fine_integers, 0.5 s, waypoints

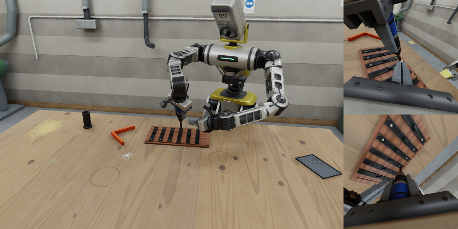R 500 -81 126, -43 -18 -88, -20 -94 28, 32. L 483 -27 91, -24 -92 -32, -97 26 0, 2. Base. Camera 1491 454 623, -79 -46 -40, -51 86 1
50050,-8131,12553,28111,-3737,-6106,3169,48342,-2745,9073,12207,-15805,8709,182,0,0,0

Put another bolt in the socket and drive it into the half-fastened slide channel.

48502,-5632,20370,29927,-3960,-2755,2155,48294,-2758,9073,12208,-15803,8704,81,-21,-1,6
